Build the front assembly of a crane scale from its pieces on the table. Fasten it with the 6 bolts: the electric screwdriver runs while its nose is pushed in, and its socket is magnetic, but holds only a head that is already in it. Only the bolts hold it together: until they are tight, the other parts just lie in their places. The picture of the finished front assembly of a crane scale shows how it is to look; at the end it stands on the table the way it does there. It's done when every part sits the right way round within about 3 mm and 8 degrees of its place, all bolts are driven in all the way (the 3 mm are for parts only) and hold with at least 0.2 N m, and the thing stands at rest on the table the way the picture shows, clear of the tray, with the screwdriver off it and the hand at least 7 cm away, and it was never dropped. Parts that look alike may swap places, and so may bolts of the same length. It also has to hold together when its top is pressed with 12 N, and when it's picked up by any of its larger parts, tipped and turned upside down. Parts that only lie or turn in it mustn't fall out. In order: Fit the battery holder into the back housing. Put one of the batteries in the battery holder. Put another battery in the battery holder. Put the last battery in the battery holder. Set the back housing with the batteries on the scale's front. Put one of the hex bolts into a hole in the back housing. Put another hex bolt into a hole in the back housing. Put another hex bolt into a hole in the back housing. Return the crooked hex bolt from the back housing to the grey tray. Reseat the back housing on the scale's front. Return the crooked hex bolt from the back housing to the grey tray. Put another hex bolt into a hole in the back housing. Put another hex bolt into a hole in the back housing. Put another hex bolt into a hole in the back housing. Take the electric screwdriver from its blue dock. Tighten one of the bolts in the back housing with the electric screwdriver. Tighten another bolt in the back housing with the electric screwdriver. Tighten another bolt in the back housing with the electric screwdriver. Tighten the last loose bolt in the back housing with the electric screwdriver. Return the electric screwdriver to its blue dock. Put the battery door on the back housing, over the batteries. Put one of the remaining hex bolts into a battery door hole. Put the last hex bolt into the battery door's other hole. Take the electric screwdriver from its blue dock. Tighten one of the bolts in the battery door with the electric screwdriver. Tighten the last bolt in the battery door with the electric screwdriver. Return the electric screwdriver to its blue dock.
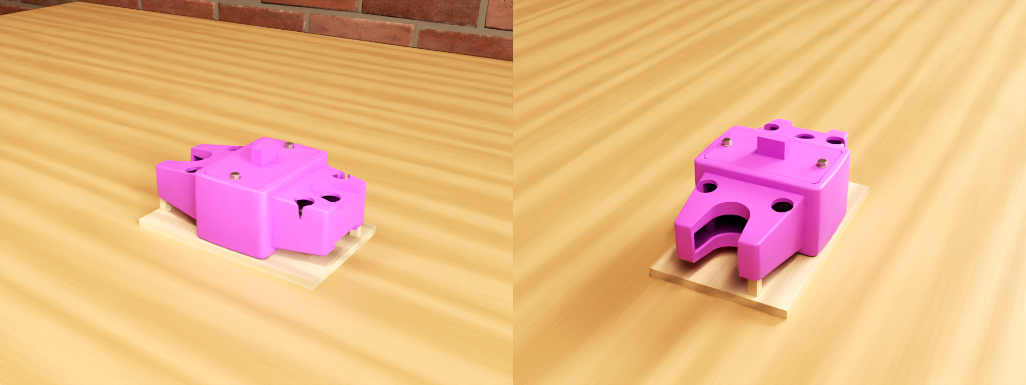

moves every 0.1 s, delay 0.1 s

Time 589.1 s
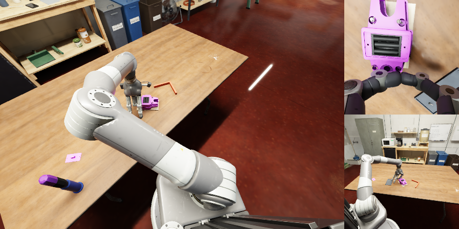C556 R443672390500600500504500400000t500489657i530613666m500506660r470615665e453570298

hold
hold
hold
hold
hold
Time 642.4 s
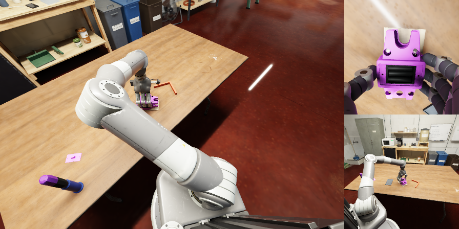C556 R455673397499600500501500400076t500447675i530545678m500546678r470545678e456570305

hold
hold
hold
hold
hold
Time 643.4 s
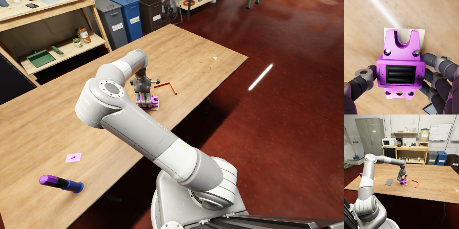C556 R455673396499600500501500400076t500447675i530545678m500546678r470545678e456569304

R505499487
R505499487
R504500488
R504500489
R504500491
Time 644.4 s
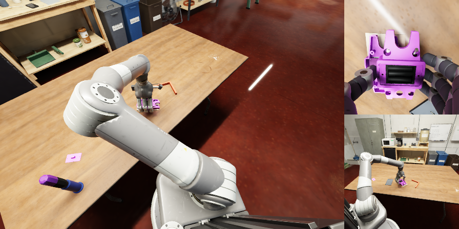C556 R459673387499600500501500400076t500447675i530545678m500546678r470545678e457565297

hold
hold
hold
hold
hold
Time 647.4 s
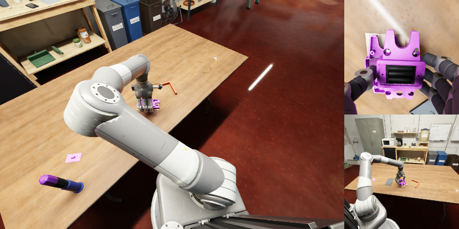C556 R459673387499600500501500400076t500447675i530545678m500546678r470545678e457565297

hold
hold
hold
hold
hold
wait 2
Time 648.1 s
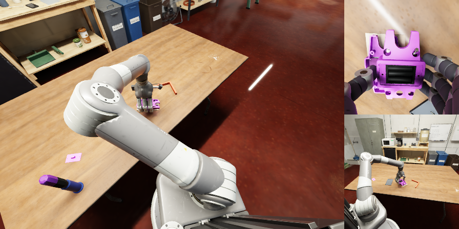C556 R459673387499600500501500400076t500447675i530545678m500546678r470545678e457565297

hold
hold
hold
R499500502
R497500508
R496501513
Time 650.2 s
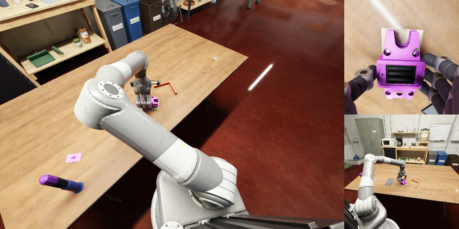C556 R455674396499600500501500400076t500447675i530545678m500546678r470545678e456570304

hold
hold
R500500500
R500503500
R500505500
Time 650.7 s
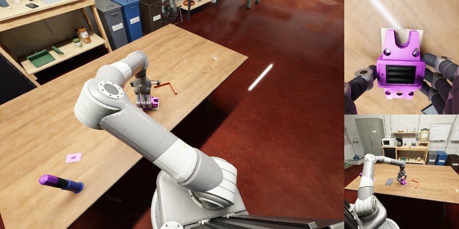C556 R455675396499600500501500400076t500447675i530545678m500546678r470545678e456570305

Re500506499
hold
hold
hold
hold
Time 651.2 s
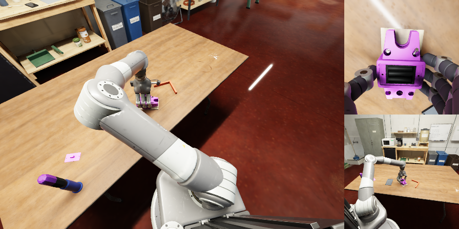C556 R455674396499600500501500400076t500447675i530545678m500546678r470545678e456570304

hold
hold
hold
hold
R500500500t500521498i500489499m500487498r500489499
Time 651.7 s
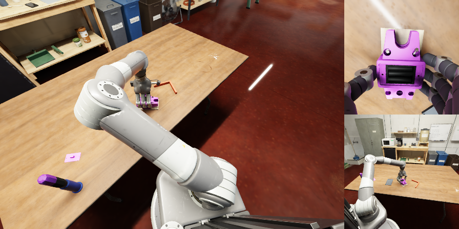C556 R455674396499600500501500400076t500447675i530545678m500546678r470545678e456570304

Rt500508500i500496500m500495500r500496500
Rt500499500i500501500m500501500r500501500
Rt500498500i500502500m500502500r500502500
Rt500497500i500503500m500503500r500503500
Rt500497500i500504500m500504500r500504500
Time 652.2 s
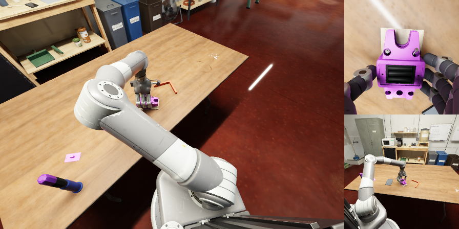C556 R455674396499600500501500400081t500444676i530547678m500548678r470547678e456570304

Rt500490500i500513500m500512500r500513500
Rt500493500
Rt500496500
hold
R501499500t500499500i500503500m500502500r500502500
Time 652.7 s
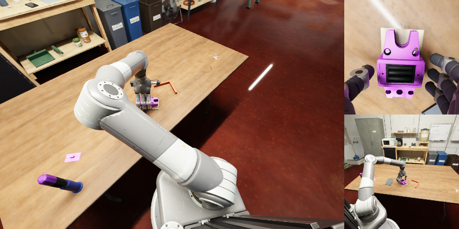C556 R455674396499600500501500400100t500437676i530560678m500560678r470560678e456570304

R501491500500500499500t500494500i500507500m500506500r500506500
R502481500500500498500i500506500m500506500r500506500
R504475499500500494500
R506474499500500491500t500498500
R505481500501500491500
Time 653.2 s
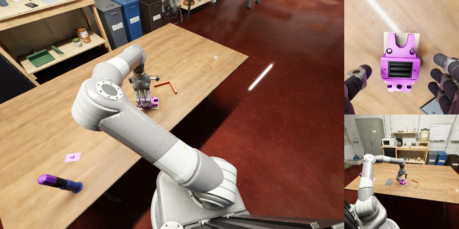C556 R457664396507600500501500400111t500432676i530566678m500566678r470566678e456568302

R504489500500500493500
R502496500
R501499500500500499500
hold
hold
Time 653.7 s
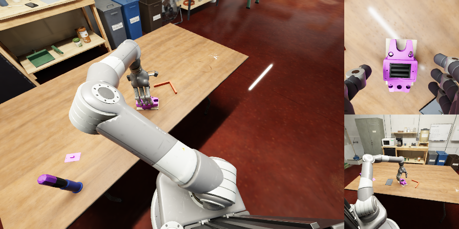C556 R459661396514599501501501400111t500431676i530566678m500566678r470566678e455569300

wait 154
Rt500499500i500502500m500501500r500502500
Rt500495501i500513499m500505500r500513499
Rt500487502i500533494m500514501r500533494
Rt500484501i500547484m500520500r500548484
Rt500486500i500541482m500518499r500541482
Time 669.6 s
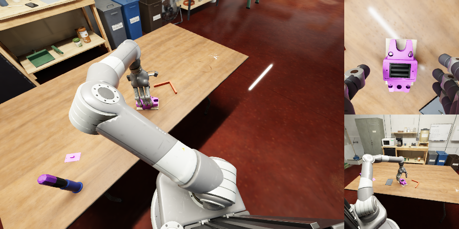C556 R459661396514599501501501400131t500423677i530590675m500577679r470590675e455569300

Rt500492500i500525485r500525485
Rt500495500i500511492r500510492
Rt500494499
Ri500503497r500502498
Rt500497499
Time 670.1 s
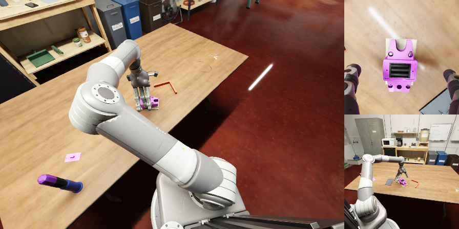C556 R459661396514599501501501400152t500409677i530623659m500591678r470622660e455569300

hold
Ri500504497
Rt500501500i500503497m500498501r500502498
Rt500509500i500502498m500490501
Rt500511500m500488500
Rt500510499m500490499
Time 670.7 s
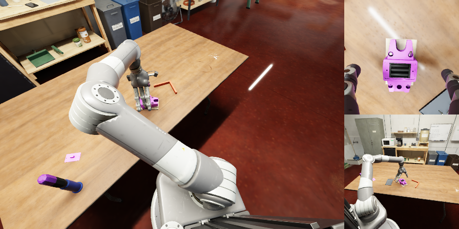C556 R459661396514599501501501400142t500416677i530625657m500581679r470622660e455569300

Rt500508499m500490499
Rt500507499m500489499
Rt500507500m500488500
Rt500507500m500487500
Rt500507500m500487501
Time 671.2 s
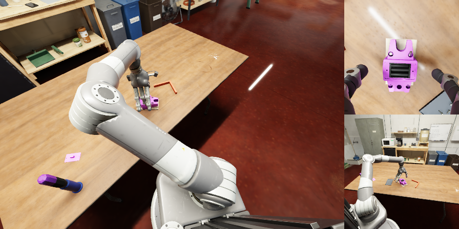C556 R459661396514599501501501400114t500427676i530625657m500564678r470622660e455569300

Rt500508499m500487500
Rt500508500m500488500
Rt500509500m500488496
Rt500509500m500488490
Rt500510500m500487483
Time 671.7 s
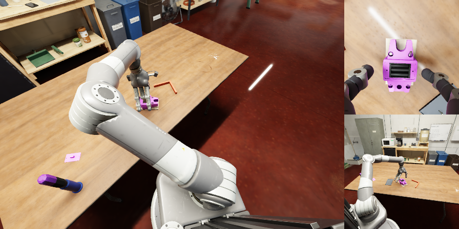C556 R459661396514599501501501400081t500438676i530625657m500543674r470622660e455569300

Rt500510500m500489487
Rt500510500m500490493
Rt500511494m500490498
Rt500512489m500488499
Rt500511485m500494499
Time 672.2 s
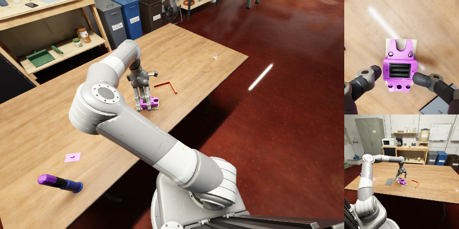C556 R459661396514599501501501400051t500453673i530625657m500527661r470622660e455569300

Rt500513487m500495500
Rt500510492m500496500
Rt500508496
Rt500505500
Rt500505501
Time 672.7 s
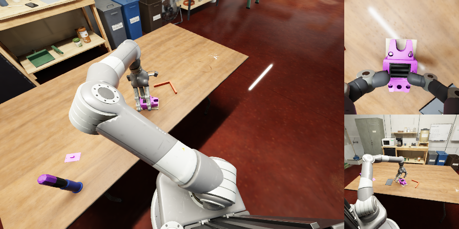C556 R459661396514599501501501400025t500470657i530625657m500519660r470622660e455569300

Rt500507501
Rt500506500
Rt500505500
Rt500501499i500499501m500498499
Rt500500499i500495504m500497499r500500499
R503503498500500501500t500500499i500494505r500499501
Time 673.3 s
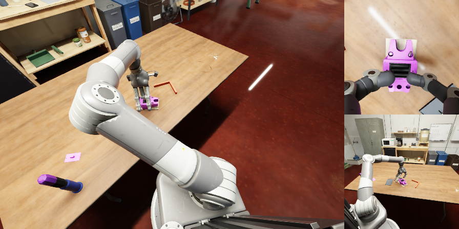C556 R459661396514599501501501400017t500477658i530624657m500518660r470621660e455569300

R507509496501500503500i500493506r500499501
R510513494501500505500t500502501i500504497m500502501r500505496
R512514492501499506500
R513514492501499506500t500502500r500505496
R512514492501500505500
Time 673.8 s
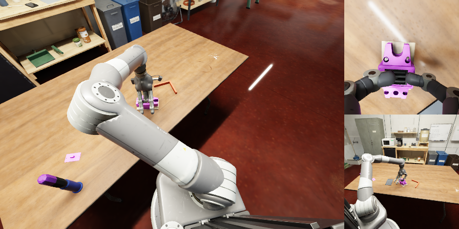C556 R463667393507600502501502400016t500478658i530623659m500517660r470621660e457566299

R510512494501500504500
R508508496501500503500
R505504498501500502500
hold
hold
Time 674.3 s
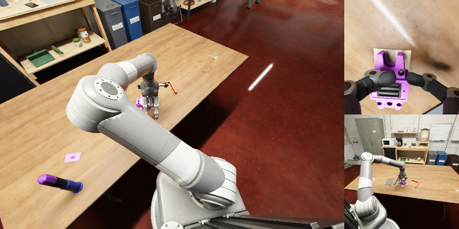C556 R467672391499600504502504400016t500479658i530624657m500518660r470625657e459563299

hold
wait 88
R500501500t500501499m500498499r500499500
R501504500t500502499i500497502m500497499r500496503
R501506500i500496503r500493506
R500506500i500496504r500495504
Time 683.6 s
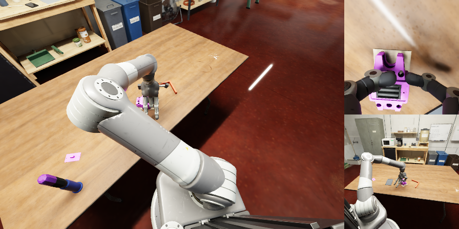C556 R467674391499600504502504400012t500480657i530621660m500516659r470621660e458564299

R500504500t500501500i500493505r500494505
Rt500501501i500504497m500501501r500506495
Ri500506495
hold
hold
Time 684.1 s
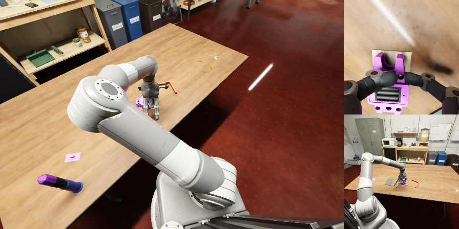C556 R467675391499600504502504400012t500481658i530624658m500516660r470624657e458564299

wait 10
R500501500
R500502500
R501502500
hold
R500500500
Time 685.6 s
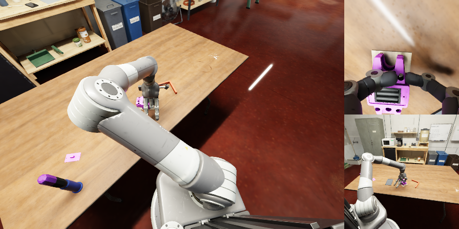C556 R467675391500600504502504400012t500481658i530623658m500516660r470624657e458564300

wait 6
Rt500505500m500495500
hold
Rt500505500m500495500
Rt500504500m500495500
Rt500504500m500495500
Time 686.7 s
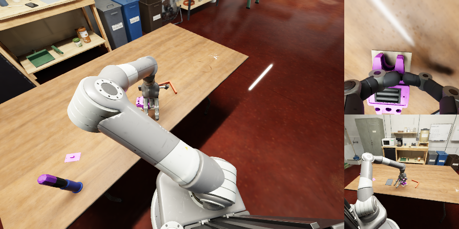C556 R467675391499600504502504400002t500486658i530623658m500511660r470624657e458564300

Rt500504500
Rt500501499m500498499
Rt500502498i500499501m500496497r500496504
Ri500497502m500496498r500493506
Ri500496503r500494505
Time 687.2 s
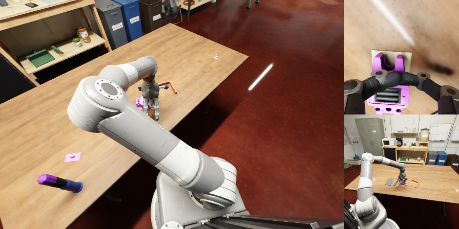C556 R467675391499600504502504400000t500488658i530622660m500509660r470621660e458564300

Ri500497502
Ri500494505r500497502
Ri500494504r500496503
Rr500496503
hold
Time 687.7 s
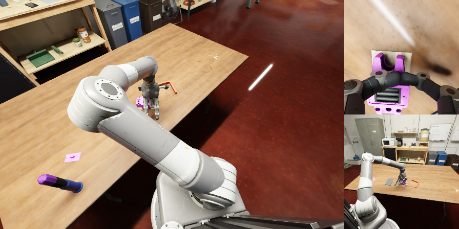C556 R467675391499600504502504400000t500488658i530613666m500508661r470615665e458564300

hold
hold
Ri500500501
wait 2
R501499500i500499500
R502498500i500501499
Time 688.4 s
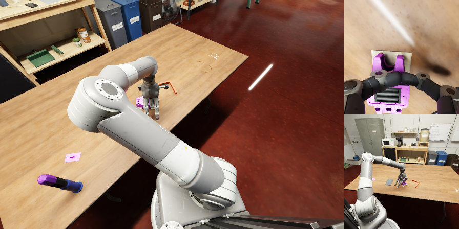C556 R467675391499600504502504400000t500488658i530613666m500508661r470613666e458564300

R502498500i500500499
R502498500
R503498499
R503497499
R502497499
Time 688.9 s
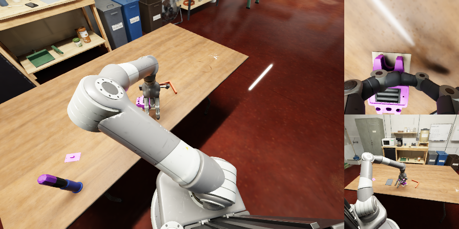C556 R469674391499600504502504400000t500488658i530613666m500506659r470613666e459563299

R501497499
R501496499
R501495500
R501494500
R501493500
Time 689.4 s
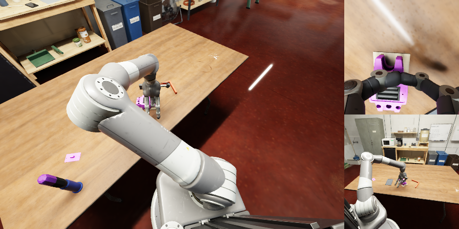C556 R469672390499600504502504400000t500488658i530613666m500506659r470613666e460562299

R501493500
R500495501
R500497501
hold
hold
